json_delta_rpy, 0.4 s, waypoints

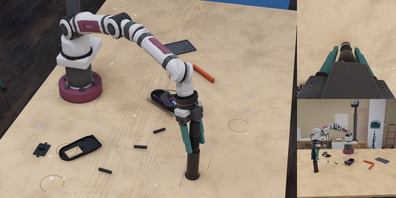R 520 -344 137, 23 -13 -96, -49 -87 0, 48. Camera 686 -1460 1160, -21 77 -60, 96 26 -1

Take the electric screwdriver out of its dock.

{"arm": {"position": {"x": -15.9, "y": 7.8, "z": 2.9}, "rotation": {"roll": -0.1, "pitch": -0.1, "yaw": 0.0}}}
